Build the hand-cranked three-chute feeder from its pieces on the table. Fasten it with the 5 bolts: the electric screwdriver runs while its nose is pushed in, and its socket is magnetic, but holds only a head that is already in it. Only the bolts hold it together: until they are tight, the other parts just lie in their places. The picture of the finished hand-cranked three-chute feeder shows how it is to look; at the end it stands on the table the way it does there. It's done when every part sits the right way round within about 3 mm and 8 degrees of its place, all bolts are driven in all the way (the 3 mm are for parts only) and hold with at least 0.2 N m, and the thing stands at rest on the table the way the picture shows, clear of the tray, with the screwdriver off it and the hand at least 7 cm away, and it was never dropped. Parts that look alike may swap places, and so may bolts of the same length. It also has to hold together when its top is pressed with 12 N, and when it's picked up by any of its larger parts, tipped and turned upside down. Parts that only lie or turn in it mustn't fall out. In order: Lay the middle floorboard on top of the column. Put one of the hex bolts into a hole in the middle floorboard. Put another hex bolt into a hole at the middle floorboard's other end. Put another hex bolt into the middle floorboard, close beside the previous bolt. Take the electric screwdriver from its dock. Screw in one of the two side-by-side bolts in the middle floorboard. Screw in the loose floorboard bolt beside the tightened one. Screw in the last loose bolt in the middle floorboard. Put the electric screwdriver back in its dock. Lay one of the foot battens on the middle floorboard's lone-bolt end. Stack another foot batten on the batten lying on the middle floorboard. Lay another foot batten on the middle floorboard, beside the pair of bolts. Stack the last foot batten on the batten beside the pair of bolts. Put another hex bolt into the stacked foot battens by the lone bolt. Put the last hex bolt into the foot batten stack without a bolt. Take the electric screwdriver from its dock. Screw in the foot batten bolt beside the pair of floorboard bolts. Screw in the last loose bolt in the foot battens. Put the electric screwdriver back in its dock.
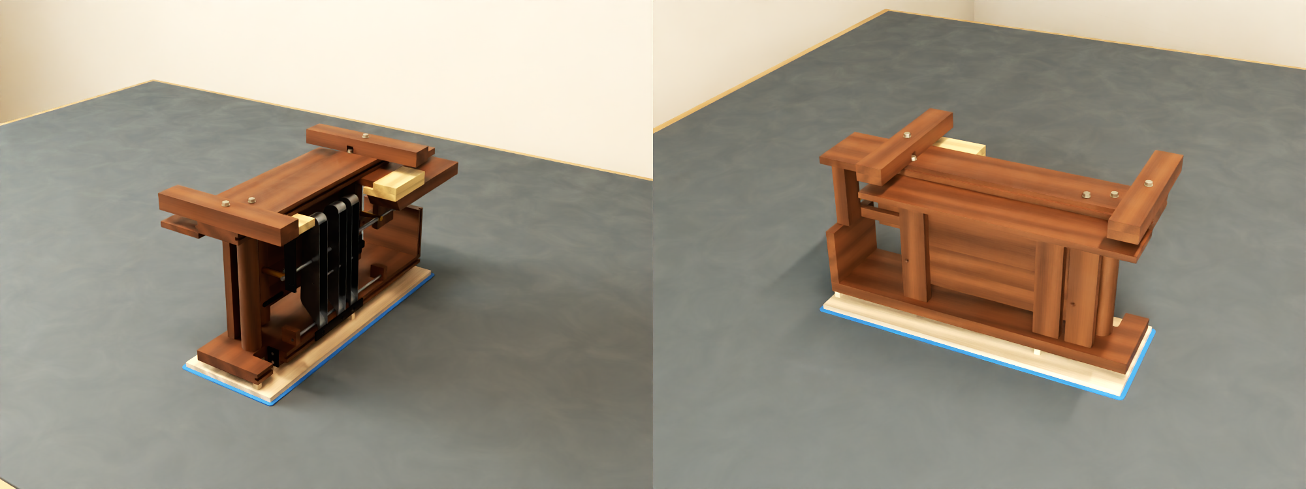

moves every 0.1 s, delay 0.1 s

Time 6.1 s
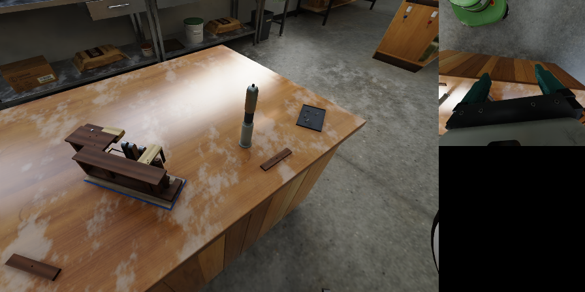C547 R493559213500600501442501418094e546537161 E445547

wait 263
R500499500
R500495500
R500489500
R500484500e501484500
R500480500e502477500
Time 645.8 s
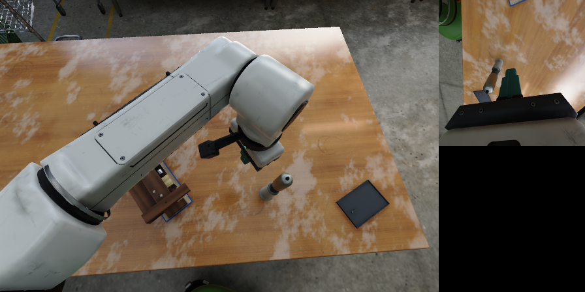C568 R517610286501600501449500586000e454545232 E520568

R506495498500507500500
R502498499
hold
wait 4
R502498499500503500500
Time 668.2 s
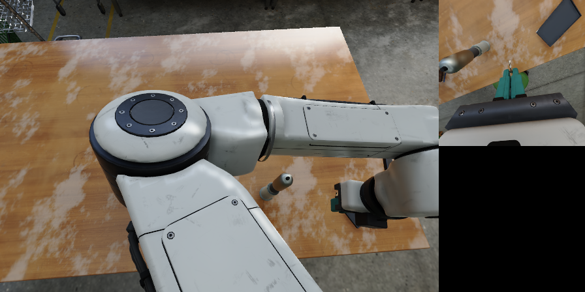C568 R565619262501600499599499485006e485546267 E520568

R477475500500486500500
R477474501500486500500e476480485
R477474500500486501500
R477475500500486501500e477493479
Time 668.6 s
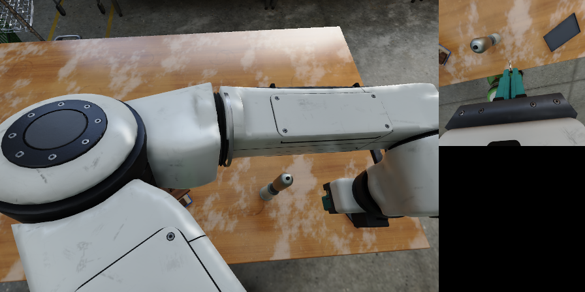C568 R557609262501600500600499503006e474539261 E520568

R476478500500485500500e476505473
R474485500500484500500
R471493500500482500500
R470501500500481500500
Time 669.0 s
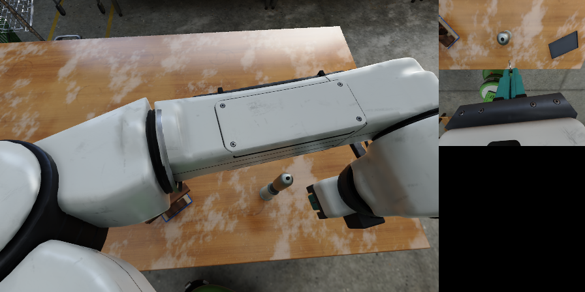C568 R546600262501600500597499525006e464538250 E520568

R470512500500481500500
R472520500500482500500
R473527499500484500500
R475530499500486501500
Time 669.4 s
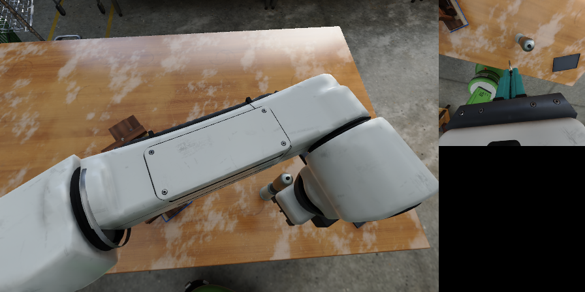C568 R532606262501600500584499554006e455540236 E520568

R476531500500487501500
R477531501500486500500
R476530500499486499500
R476528500498485498500
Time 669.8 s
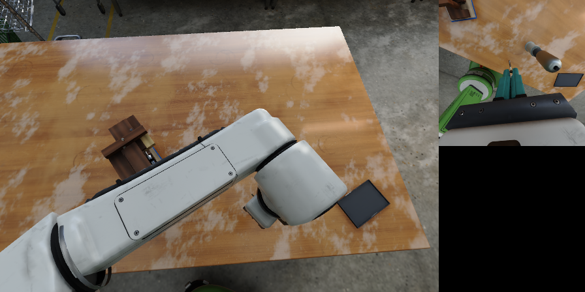C568 R522619262501600500572499570006e451547223 E520568

R476525500497484497500
R476520499496485495500
R478513498496486493500
R481507498495487492500
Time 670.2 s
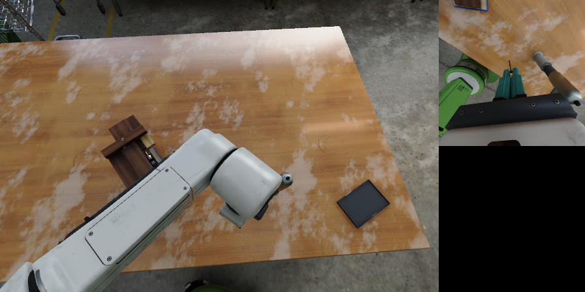C568 R513628262506600496557500582006e449552210 E520568

R484501498495489491500
R487497499495490490500
R489494499495491490500
R490493499495492490500
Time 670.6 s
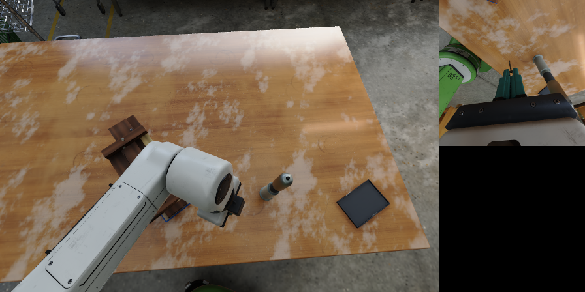C568 R505629261522597491540500592006e448554200 E520568

R489492499496492490500
R489492499497492490500
R489492500497492489500
R489493500496492489500
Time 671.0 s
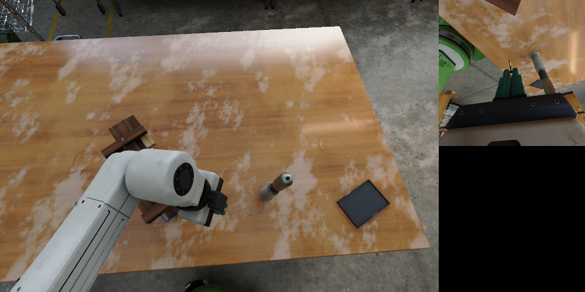C568 R500626261538592489529500596006e449556193 E520568

R489493500497492490500
R490492500498491490500
R490492500498491489500
R490492500498492489500
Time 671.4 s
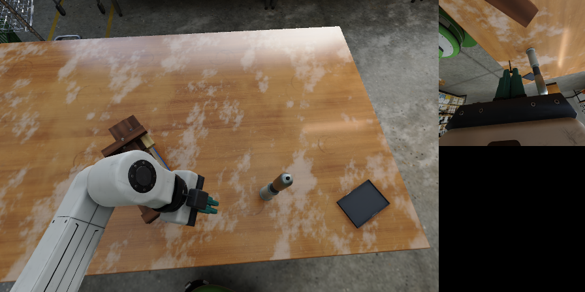C568 R496623261553584491516500599006e450559187 E520568

R490492501498492489500
R490491501498492489500
R489491501499492489500
R489491501500492489500
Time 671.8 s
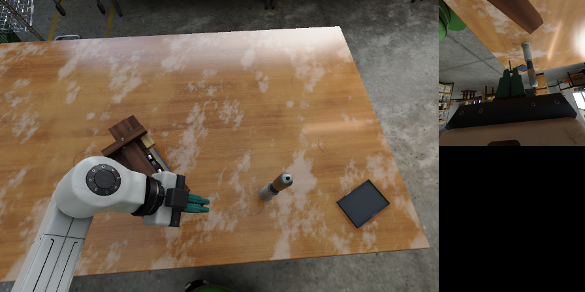C568 R492620261565576495506501600006e452562182 E520568

R489492501500491489500
R488492502500491488500
R486492502500490487500e507509493
R484494502501489486500
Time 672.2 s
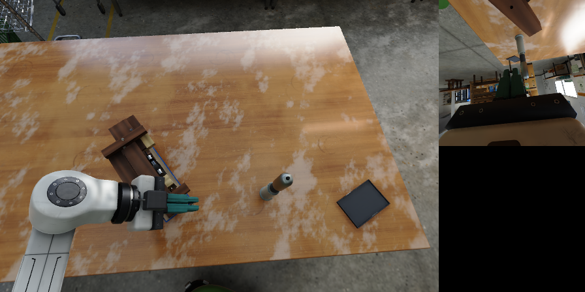C568 R486616262579562506492501600006e455567179 E520568

R482496502502488485500
R482498503503488484500
R483498503503489485500
R484499503503490487500
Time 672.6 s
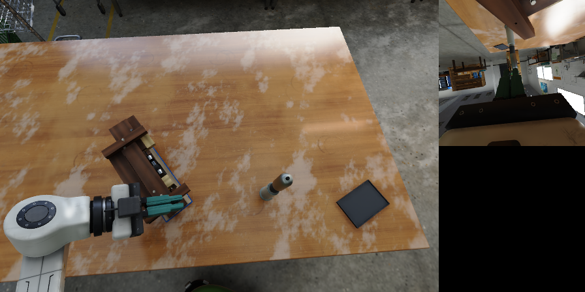C568 R478615263588542522475502597006e459573176 E520568

R486501503503490489500e508511499
R487502503503491490500
R488503502504491490500
R488503502504492490500
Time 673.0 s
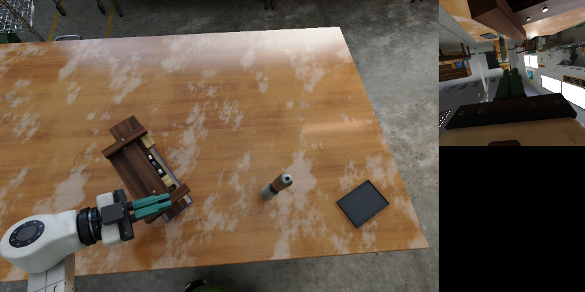C568 R473615264590528534463503593006e463579176 E520568

R489503502504493491500
R490504502503494492500
R493507502503495494500
R496510501502496496500
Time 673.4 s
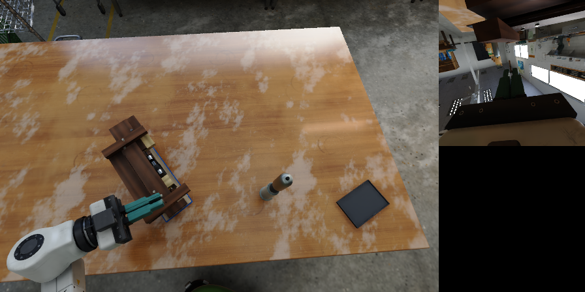C568 R467617265588513546453504588006e467584177 E520568

R498511500
R499509499
R500506500
R500504500
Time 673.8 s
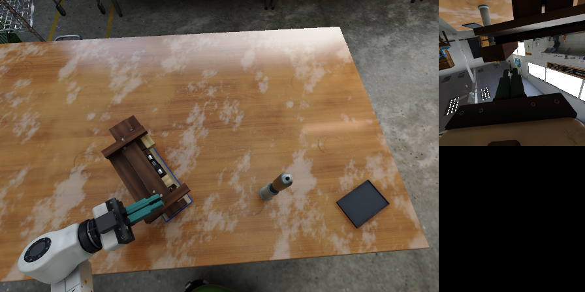C568 R467621265587510549451504587006e469587179 E520568

hold
hold
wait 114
R501501501
R502503501
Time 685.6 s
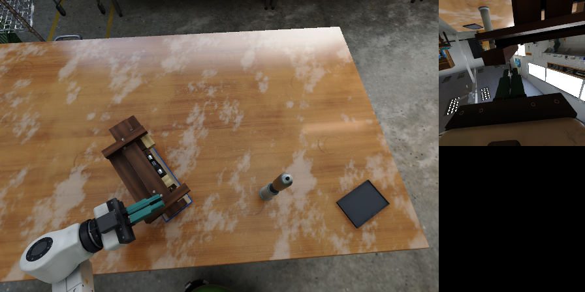C568 R467622265587510548451504587006e469587180 E520568

R502505501
R500505500
R500503500
R500502500
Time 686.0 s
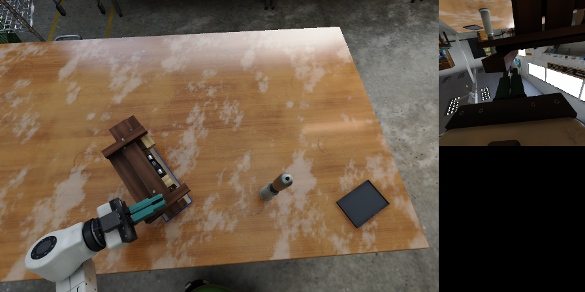C568 R467624265587510548451504587006e469588181 E520568

hold
hold
R500501500
hold
R500501500
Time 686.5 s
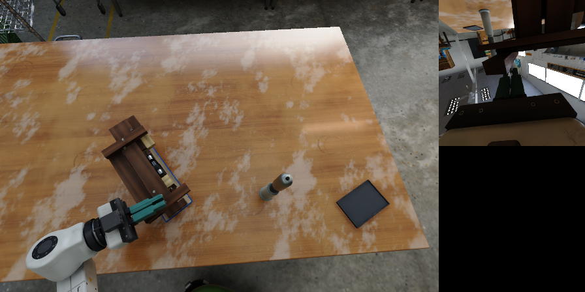C568 R467625265587510548451504587006e469588182 E520568

Re497498500
R500501501
hold
hold
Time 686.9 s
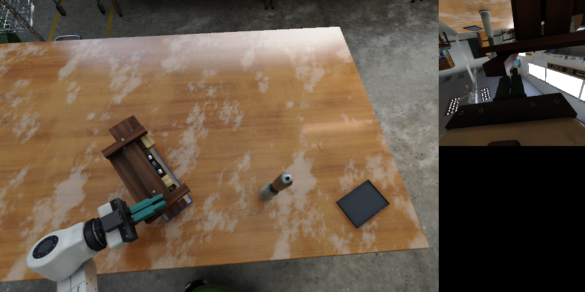C568 R467625265587510548451504587006e469587182 E520568

R500501499
R500502499
R500502500
R500502500
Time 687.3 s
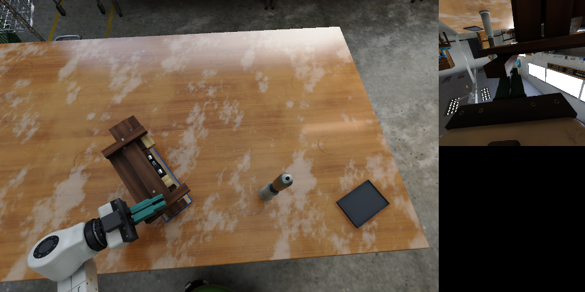C568 R467625265587510548451504587006e469587182 E520568

R500503500
R500503500
R500503500
hold
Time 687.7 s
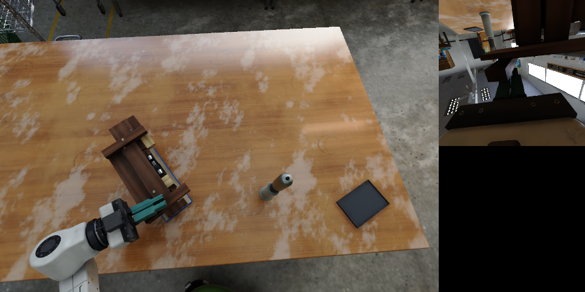C568 R467627265587510548451504587006e469588183 E520568

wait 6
R500500500500500500514
R500500500500500500508
hold
hold
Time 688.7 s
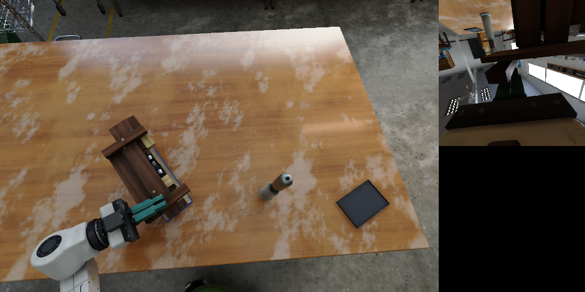C568 R467627265587510548451504587007e469588183 E520568

hold
hold
R500499500500500500536
R500491499
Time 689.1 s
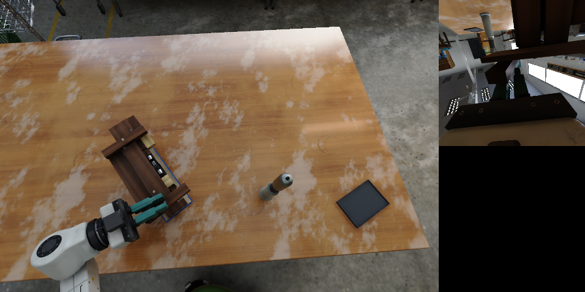C568 R467627265587510548451504587014e469588183 E520568

R500481499
R497472497501500500500e495492485
R493465496
R490458494502500501500
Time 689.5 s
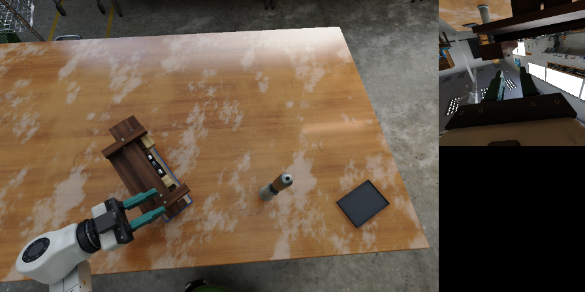C568 R466618265587510548451503587039e468586179 E520568

R489453494e491485484
R490462495502500500500
R493474497
R497487499501500500500
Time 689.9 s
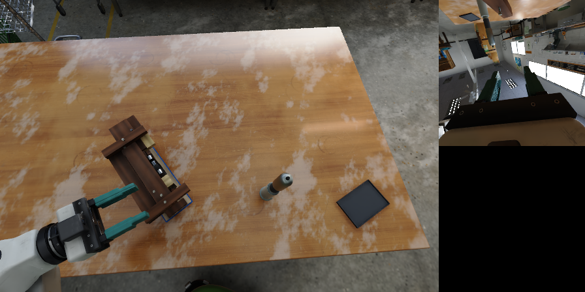C568 R462603263587510549451501587050e465580173 E520568

R499495499
hold
hold
hold
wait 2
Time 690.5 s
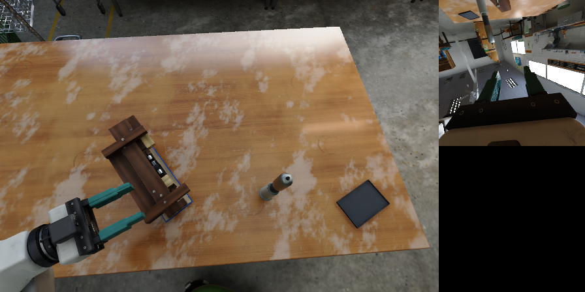C568 R461599262587509549451500587050e465580172 E520568

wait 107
R505500500499503502500
R512500501497508505500
R524501501496515510500e486483509
R535502501495522515500
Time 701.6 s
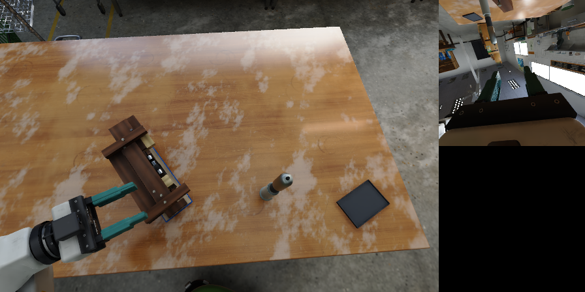C568 R463599262588512546454500589050e463578173 E520568

R543503501495528520500
R546504501496532523500e477471529
R545504501499533524500
R543505502502532524500e483471540
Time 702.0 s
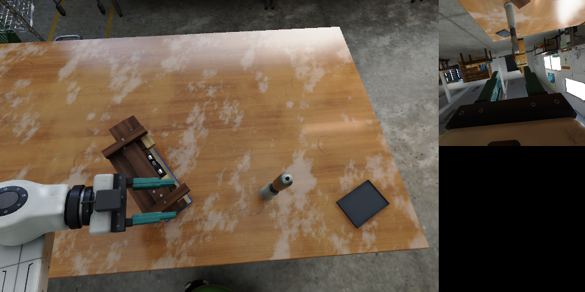C568 R481601263591540507493499600050e455568182 E520568

R542504504505532523500
R541504505507532522500e491473547
R541503506510532521500
R540502507513532520500
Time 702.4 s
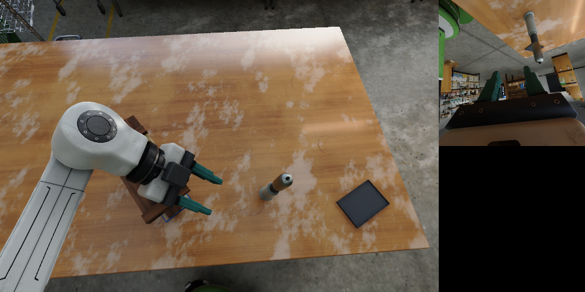C568 R499603265566569471540499592050e449556200 E520568

R541501508515532518500e504477552
R542499509517532516500
R542499512519532514500
R542499514520532512500
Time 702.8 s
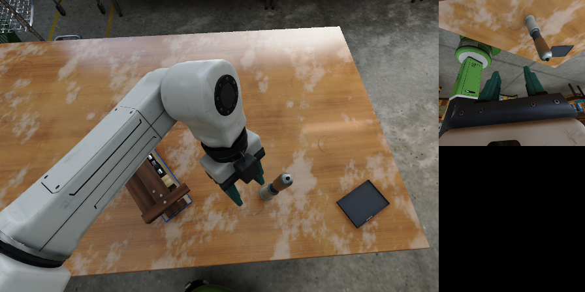C568 R517604268528590466578499562050e451546222 E520568

R542499515521532508500
R541499514521530506500e522486543
R534504512518524503500
R524511508513517501500
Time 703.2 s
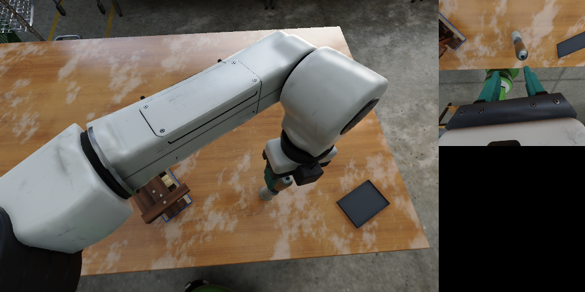C568 R534603274503599488598499520050e460540243 E520568

R513516504507509500500
R505517501
R501512500
R499505500500500500500
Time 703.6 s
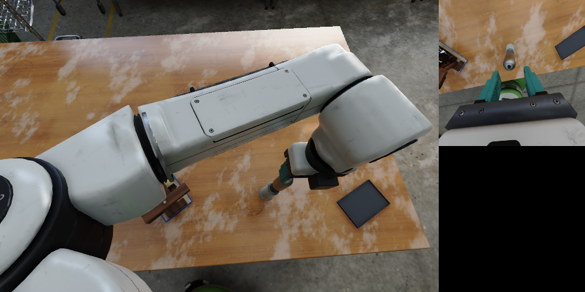C568 R541609276501600500600499503050e464542248 E520568

hold
hold
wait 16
R500501500
R498509501
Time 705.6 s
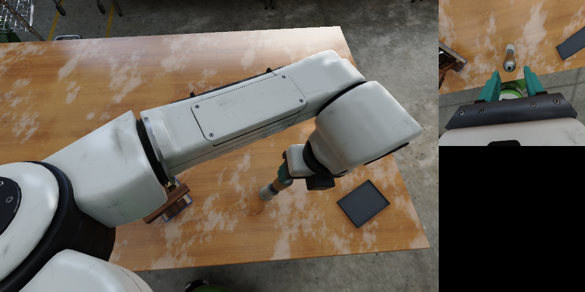C568 R541610276501600500600499503050e464543248 E520568

R496518501
R497522501
R499523500
R500527500
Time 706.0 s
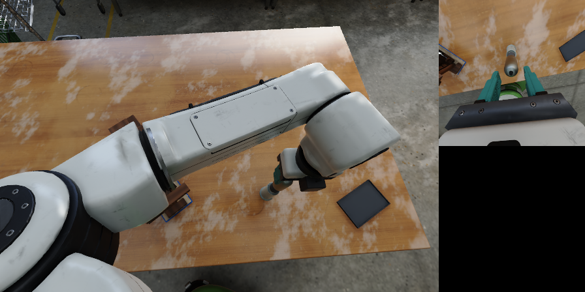C568 R540617277501600500600499503050e464546247 E520568

R500531500
R499532500
R499529501
R499522500
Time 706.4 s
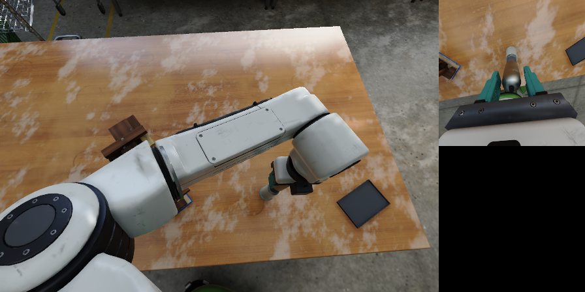C568 R540629277501600500600499503050e465553245 E520568

R500514499
R500508500
R500504500
hold
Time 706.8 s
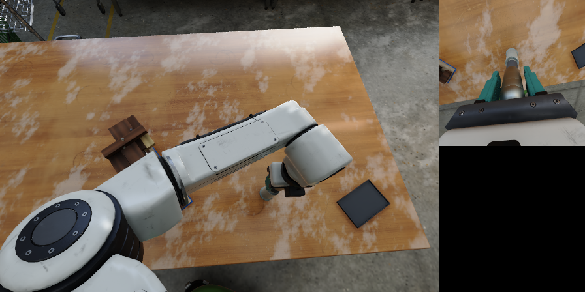C568 R540637277501600500600499503050e466557245 E520568

R500501500500500500460
R500501500500500500460
R500501500500500500460
hold
R500501499500500500460
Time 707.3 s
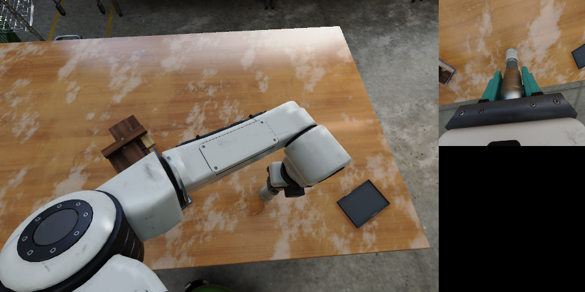C568 R540637277501600500600499503037e466557245 E520568

hold
hold
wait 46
R499496500
R499491500
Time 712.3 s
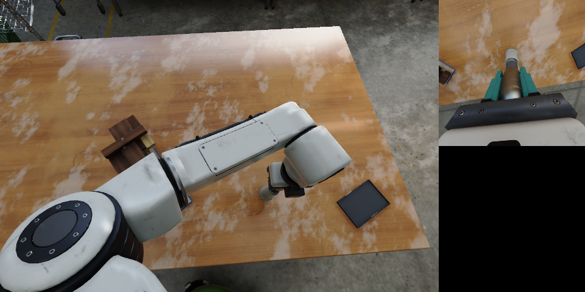C568 R540637277501600500600499503035e466557244 E520568

R499479500
R500469500
R500462501
R499459500500499500500
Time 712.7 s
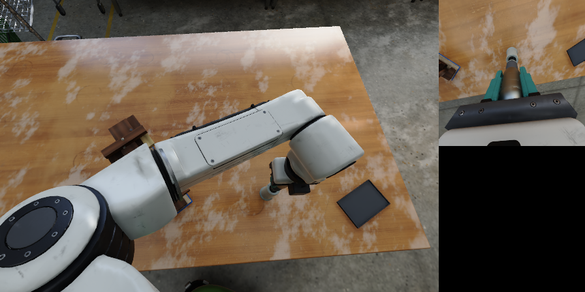C568 R539629277501600500600499503035e465553245 E520568

R494457499500492500500
R487456498500484500500
R477461496500474500500
R469468495500466500500
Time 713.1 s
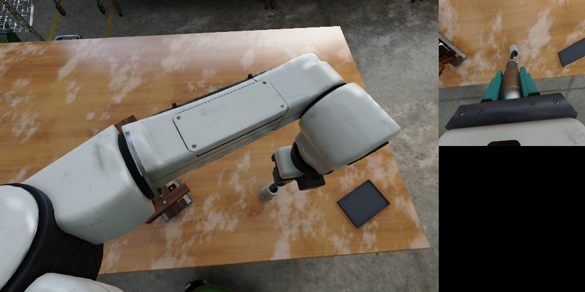C568 R536609277501600500598499519035e461544244 E520568

R466477494500461500500e480490468
R465483494500460501500
R465486494500459501500
R466486493500459500500
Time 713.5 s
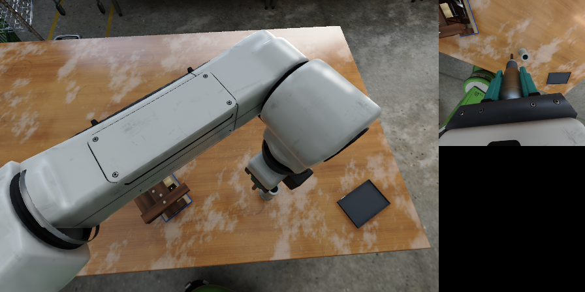C568 R521600274500600500572499570035e452539231 E520568

R466487493500459500500
R465487494499460500500
R465486495499460500500e492494469
R466485495500459501500
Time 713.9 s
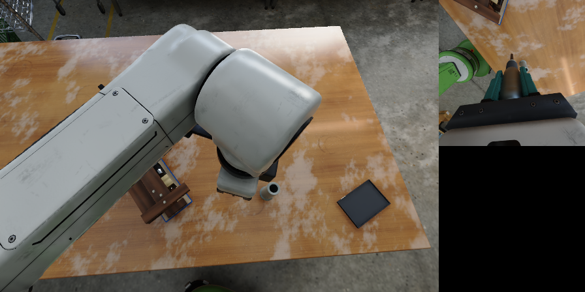C568 R508595272501600500527500596035e447539216 E520568

R466485495500459501500
R466485494500459500500e495494473
R465484494500459500500
R464484495500459501500
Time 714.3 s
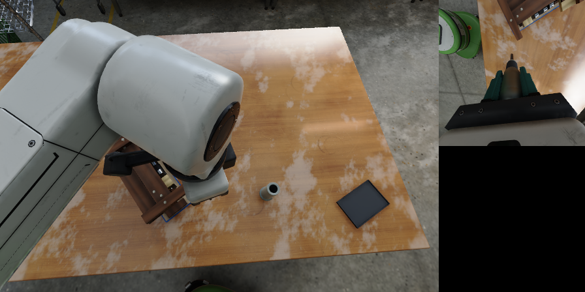C568 R493590269501600500467500594035e445537203 E520568

R464485495499459501500
R464486494499460500500e499493478
R466486494500461500500
R468488494500463500500
